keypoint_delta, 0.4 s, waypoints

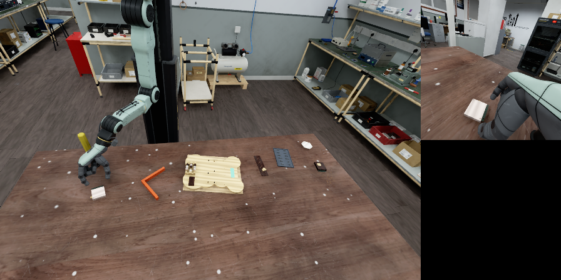R -454 773 518, 17 91 -37, -87 -4 -49, 42, tips 20 14 149, 20 98 150, 8 52 90, -14 48 80. Base. Camera 1592, 6 68 73, 100 -9 0

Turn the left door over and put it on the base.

R500523476503500503495499499t500500500i500500500m500500500r500500500 B500500500
